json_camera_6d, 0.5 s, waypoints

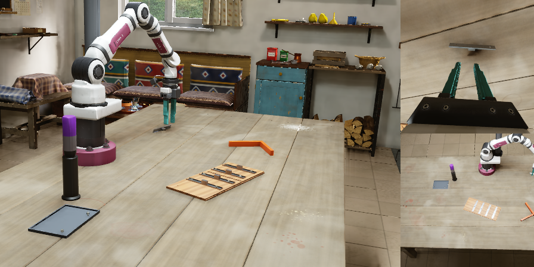R -126 -52 1934, -4 97 24, 58 -17 80, 32. Camera 1242, 4 -97 -25
{"arm": {"position": [-0.126, -0.052, 1.934], "rotation": [-0.817, -0.171, 0.551, 0.576, -0.172, 0.799], "gripper": 0.032}}

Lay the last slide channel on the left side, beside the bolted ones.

{"arm": {"position": [-0.134, -0.044, 1.955], "rotation": [-0.857, -0.168, 0.488, 0.514, -0.192, 0.836], "gripper": 0.032}}
